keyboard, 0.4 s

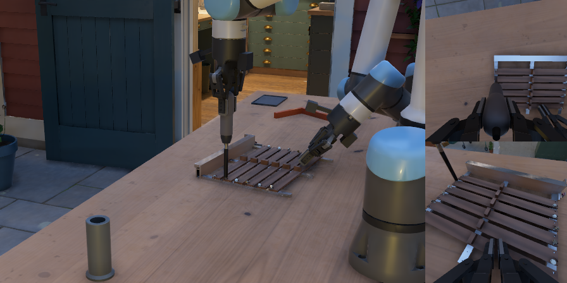R 245 474 1427, -64 76 7, 11 1 99, 6. L 38 318 1330, 0 100 -1, 50 1 87, 34. Camera 513, 0 29 96, 100 -1 0

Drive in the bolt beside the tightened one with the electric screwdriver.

R> z2 L> f5 x10
